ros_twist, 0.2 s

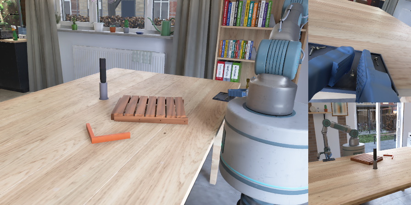R 214 -457 29, 96 -21 -18, -22 -97 -5, 9. Base. Camera 66 942 405, 37 -87 -32, -92 -40 3

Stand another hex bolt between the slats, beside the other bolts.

twist: {linear: {x: -0.003, y: 0.000, z: -0.018}, angular: {x: 0.00, y: 0.00, z: 0.00}}
gripper: {position: 0.009}
cmd_vel: {linear: {x: 0.000, y: 0.000}, angular: {z: 0.00}}
